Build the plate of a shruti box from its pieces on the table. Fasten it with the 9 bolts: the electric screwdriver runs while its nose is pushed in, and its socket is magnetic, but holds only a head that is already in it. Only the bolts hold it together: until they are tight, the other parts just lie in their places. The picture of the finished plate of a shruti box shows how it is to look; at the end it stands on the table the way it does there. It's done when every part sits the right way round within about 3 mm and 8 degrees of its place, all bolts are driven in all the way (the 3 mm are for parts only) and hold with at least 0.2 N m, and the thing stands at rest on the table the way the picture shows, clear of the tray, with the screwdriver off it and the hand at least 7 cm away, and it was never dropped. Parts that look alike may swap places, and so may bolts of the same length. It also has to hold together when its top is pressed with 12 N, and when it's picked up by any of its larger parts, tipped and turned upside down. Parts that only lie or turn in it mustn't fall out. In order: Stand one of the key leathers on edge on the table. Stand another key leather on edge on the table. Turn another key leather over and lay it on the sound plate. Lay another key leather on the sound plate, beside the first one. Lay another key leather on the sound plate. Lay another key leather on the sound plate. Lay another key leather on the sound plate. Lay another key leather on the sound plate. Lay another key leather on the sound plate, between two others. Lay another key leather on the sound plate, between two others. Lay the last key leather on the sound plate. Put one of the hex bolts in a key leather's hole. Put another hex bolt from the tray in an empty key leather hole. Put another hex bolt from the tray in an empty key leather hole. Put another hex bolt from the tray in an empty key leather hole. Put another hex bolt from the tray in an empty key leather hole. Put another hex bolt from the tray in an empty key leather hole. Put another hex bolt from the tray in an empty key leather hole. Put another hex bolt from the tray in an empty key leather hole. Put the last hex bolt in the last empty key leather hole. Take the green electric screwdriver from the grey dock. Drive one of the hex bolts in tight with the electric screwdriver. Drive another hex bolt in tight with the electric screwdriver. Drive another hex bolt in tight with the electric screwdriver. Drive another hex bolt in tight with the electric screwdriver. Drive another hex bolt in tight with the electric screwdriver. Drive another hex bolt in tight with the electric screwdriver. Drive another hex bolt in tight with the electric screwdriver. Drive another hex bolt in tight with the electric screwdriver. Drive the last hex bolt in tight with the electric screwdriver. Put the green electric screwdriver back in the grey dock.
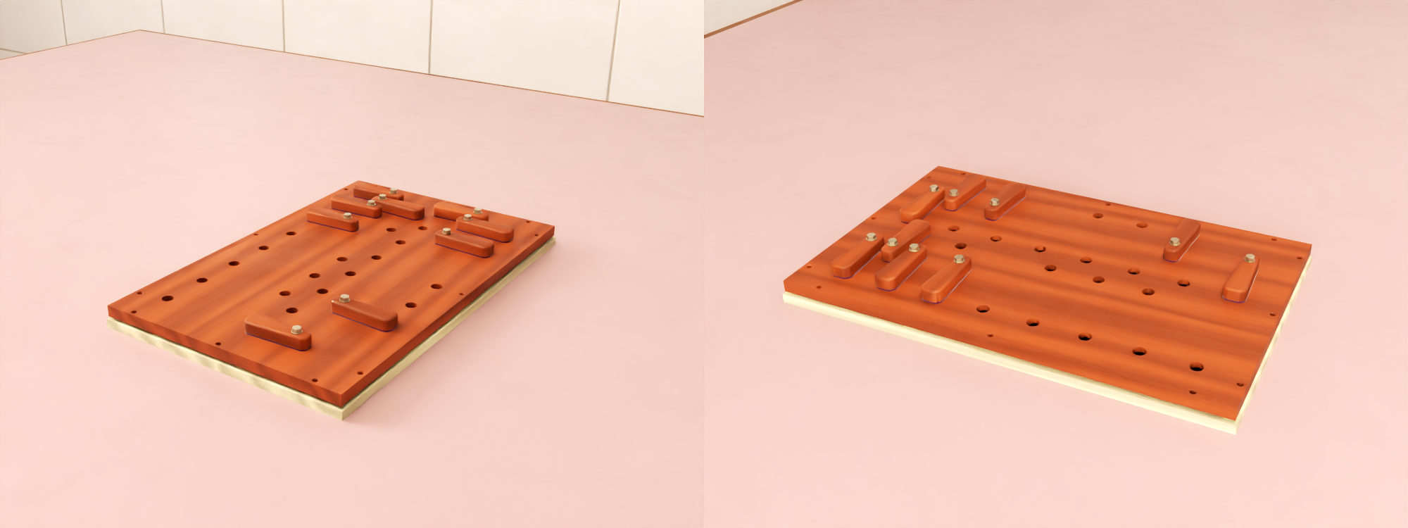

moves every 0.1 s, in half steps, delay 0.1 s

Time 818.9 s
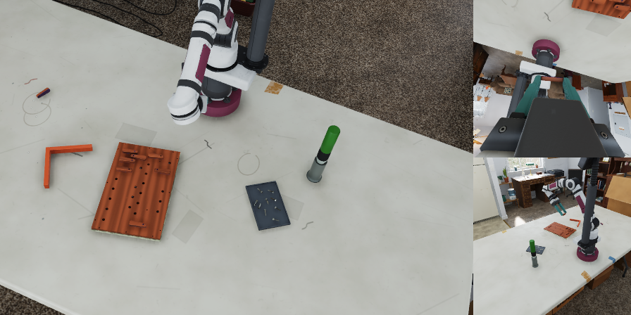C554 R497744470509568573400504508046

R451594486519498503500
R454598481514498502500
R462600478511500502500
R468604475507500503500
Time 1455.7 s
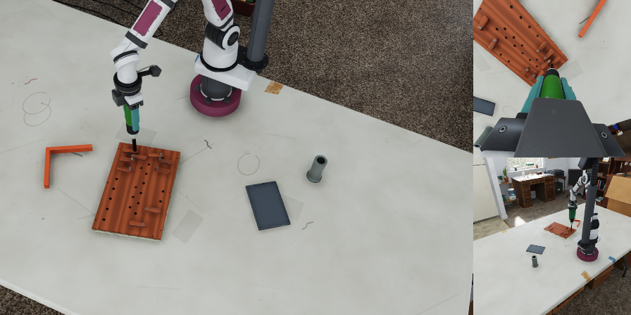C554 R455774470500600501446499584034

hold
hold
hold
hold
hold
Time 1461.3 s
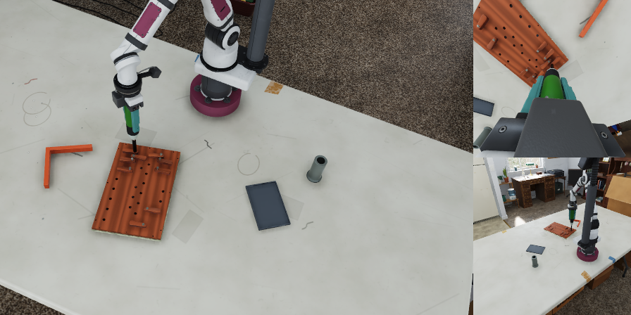C554 R455775470500600501445499583034

hold
hold
hold
hold
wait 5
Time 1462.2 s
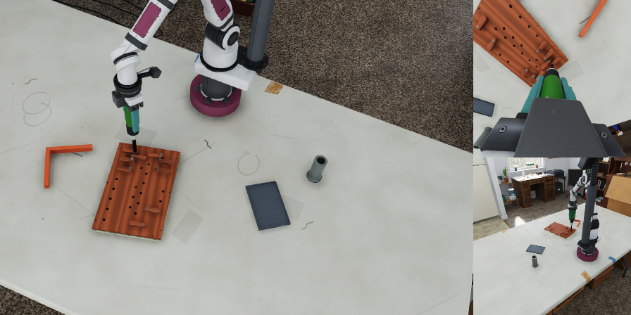C554 R455775470500600501446499584034

R500500500
R500496500
R503498495502500502500
R505500491507500505500
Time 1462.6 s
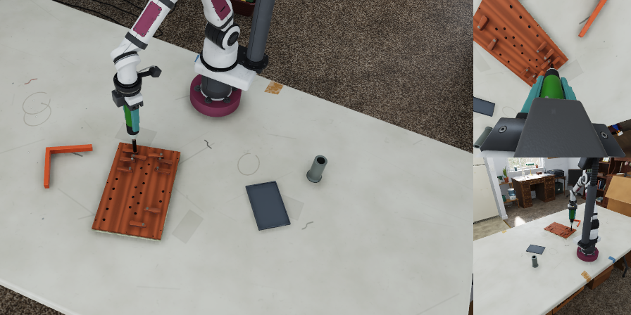C554 R455774470500600501446499584034

R508500489511500506500
R508502487511500506500
R510502486513500508500
R512504484514500510500
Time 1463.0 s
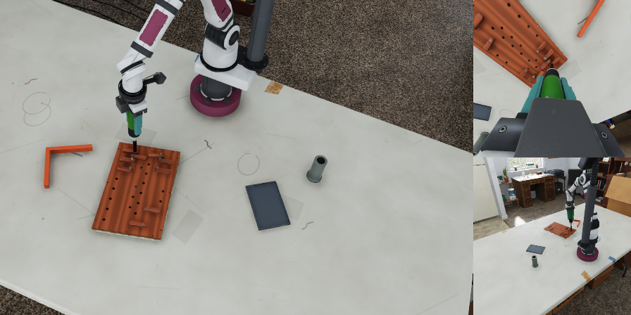C554 R457774467494599510446489584034

R511504482514500510500
R511504482514498510500
R511504482513498508500
R511502482513500508500
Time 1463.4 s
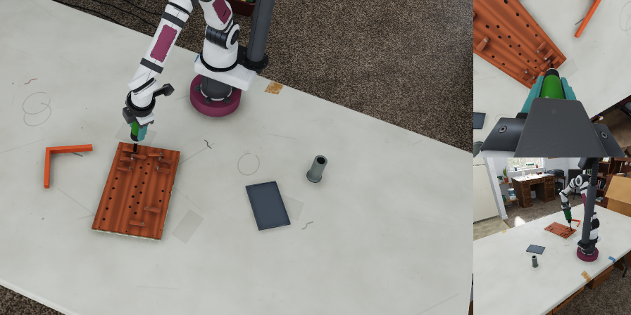C554 R459775464487597520447476582034

R510502484511500508500
R510500484510500509500
R508498487507500507500
R506496489505500505500
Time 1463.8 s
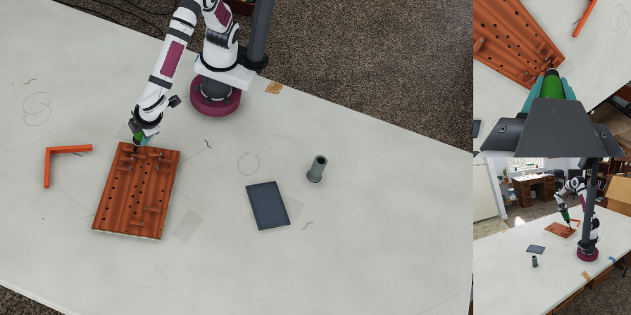C554 R461776461480593531450463578034

R505490491
R505484493
R505478493
R507474491502500500500
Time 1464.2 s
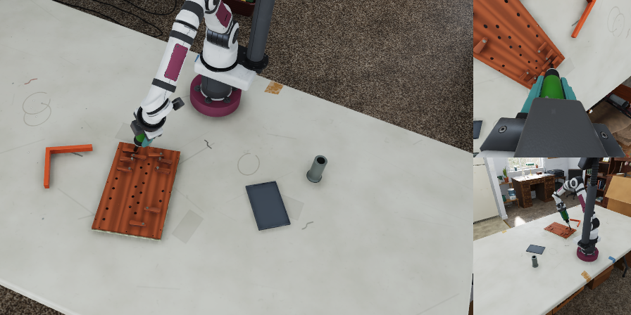C554 R462774459479592532450461578034

R507472491
R507476491
R505480493
R503486495
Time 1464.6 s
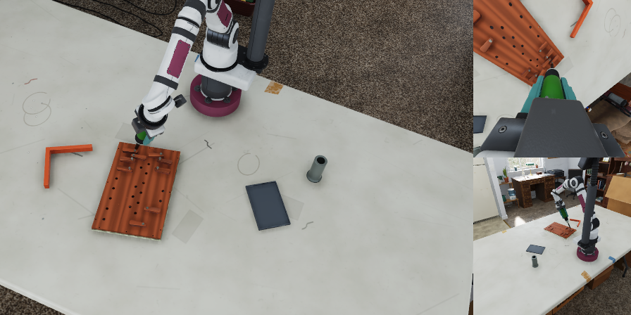C554 R463769457479592533450461578034

hold
R500496498
hold
hold
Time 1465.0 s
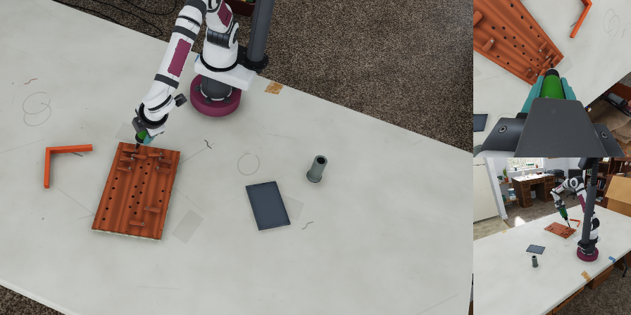C554 R464767457479592533450461577034

hold
hold
hold
hold
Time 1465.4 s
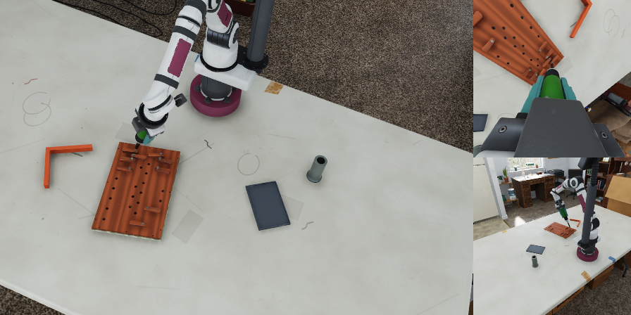C554 R464767457479592533450461577034

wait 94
R498494500
R494486503496498499500
R485482507487498492500
R473486510477498483500
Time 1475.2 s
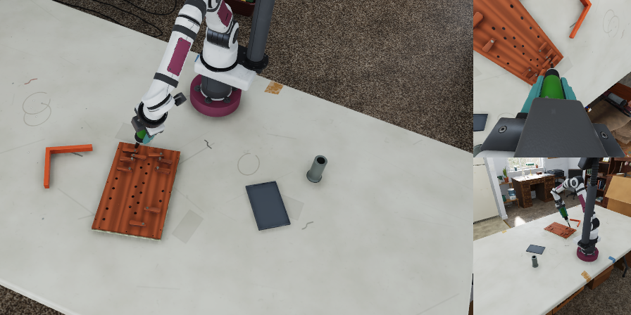C554 R463767457479592533450461578034

R464494514470496477500
R458498517466496477500
R462504516470496481500
R473508510480498487500
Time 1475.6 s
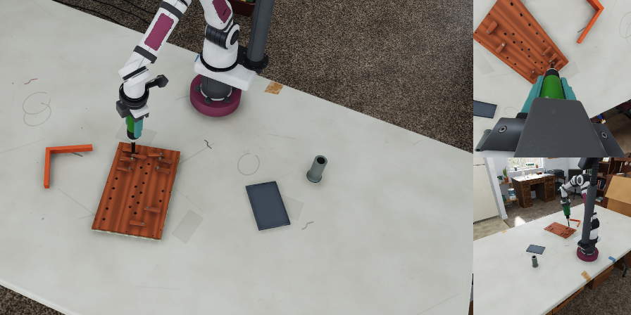C554 R456765460494599511444487582034

R485508507489498494500
hold
R498498500
R500498500500500500500
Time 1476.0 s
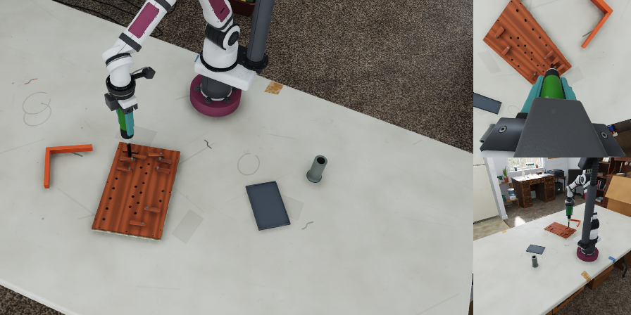C554 R452767461500600501442499582034

R500498500
hold
hold
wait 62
R502504502
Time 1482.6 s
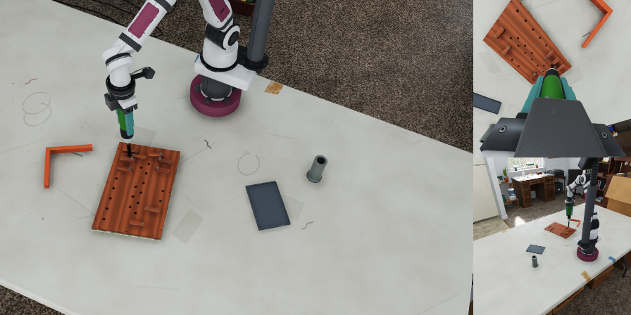C554 R452767461500600501442499582034

R505508503
R505510505
R505508503
R502508502
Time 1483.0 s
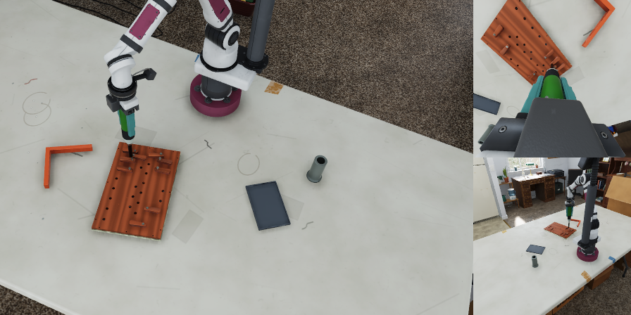C554 R453769462500600501442499582034

R502508502
R502506502
R500504500
hold
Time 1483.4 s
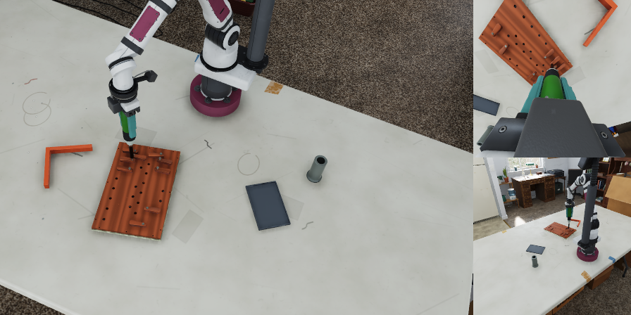C554 R454771462500600501442499582034

R500500500
R500502500
hold
hold
